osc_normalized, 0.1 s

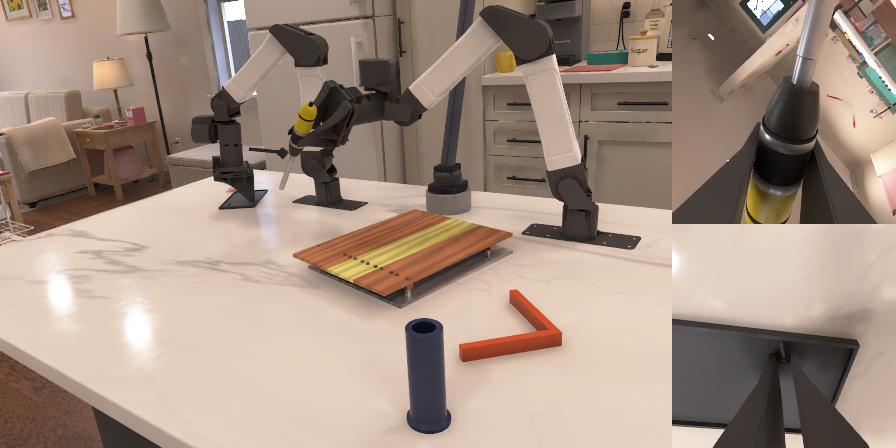R 133 -499 16, 6 -4 -100, 63 78 1, 11. L 319 -141 224, 97 -23 3, 21 78 -59, 31. Camera 1110 585 411, -73 -60 -32, -61 79 -10

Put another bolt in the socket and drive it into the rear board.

[0.000, 0.000, 0.000, 0.000, 0.000, 0.000, 0.85, 0.000, 0.000, 0.000, 0.000, 0.000, 0.000, 0.29]
